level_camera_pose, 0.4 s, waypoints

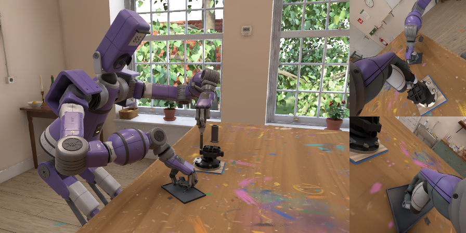R 31 497 954, 1 100 0, 98 -1 -20, 2, tips 18 34 106, 18 60 108, 6 44 74, -10 40 66. L 117 302 1162, 5 100 -4, 35 2 94, 20, tips 15 -29 124, 24 -66 125, 5 -62 124, -10 -43 56. Base. Camera 1256, 0 22 97, 100 1 0
R508624489501600500598499480002t500500500i500500500m500500500r500500500 L529576540505600496535502594020t500500500i500500500m500500500r500500500 B500500500

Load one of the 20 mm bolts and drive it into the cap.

R508624489501600500598500480002t500501500i500501500 L529577541506600496535501594006t504465485i497518494m500512494
